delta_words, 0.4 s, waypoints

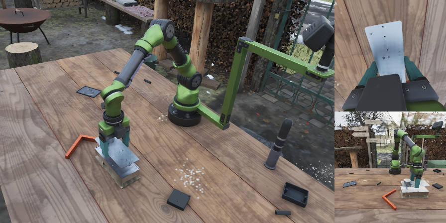R -138 654 704, 1 100 0, -75 1 -66, 74. Camera 756, 4 56 82, 100 -7 0

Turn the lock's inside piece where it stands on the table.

R right 1 tipnear 1 ccw 1 open 16
